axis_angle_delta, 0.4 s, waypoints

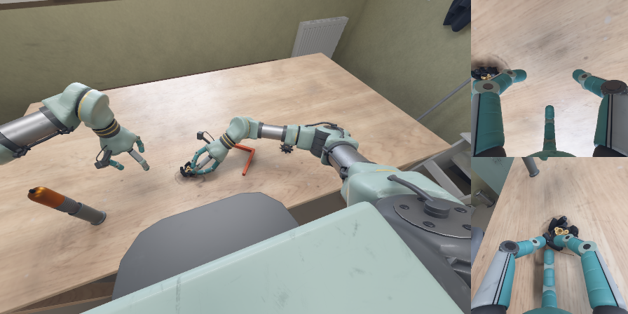R 456 9 793, -14 83 -53, 67 -32 -68, 17, tips 0 -16 145, 15 8 146, -15 8 146. L 515 199 860, -1 0 -100, -15 99 0, 83, tips 0 50 147, 43 -25 146, -43 -24 146. Base. Camera 95 -24 1347, 54 -19 -82, -33 -94 0

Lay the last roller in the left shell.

right position: 0.2 -1.5 2.1; rotation: -0.92 0.38 0.06 0.4; gripper: 1.8; thumb: 0.0 -0.2 0.1; index: 0.0 0.0 0.0; middle: 0.0 0.1 0.1
left position: -6.1 4.1 0.7; rotation: -0.71 0.65 0.26 0.1; gripper: 8.4; thumb: 0.0 0.0 0.0; index: 0.0 0.0 0.0; middle: 0.0 0.0 0.0
base: 0.0 0.0 0.0
